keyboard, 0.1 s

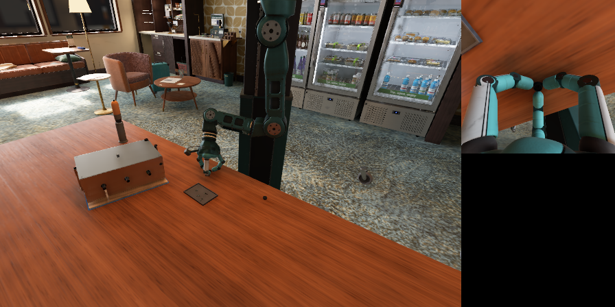R -87 619 907, 0 100 0, 15 0 99, 19, tips 0 -18 136, 15 9 136, -16 9 136. Base. Camera 616, 0 50 87, 100 -1 0

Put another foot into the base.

> x8 thumb 0 1 0 index -1 -1 0 middle 1 -1 0
